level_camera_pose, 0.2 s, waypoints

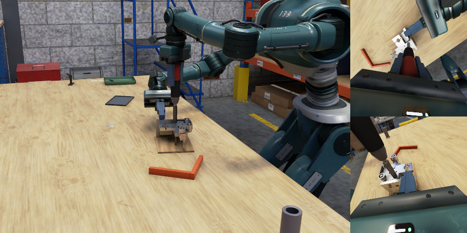R -41 421 1309, 12 37 -92, -99 0 -13, 0. L 4 296 1291, 0 100 1, 62 -1 79, 31. Base. Camera 1267, 0 31 95, 100 -1 0
R490605577512537408401500487000 L501574573500600501562499579031 B500500500

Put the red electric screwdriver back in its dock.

R490606577513537408401500487000 L501575573500600501562499579000
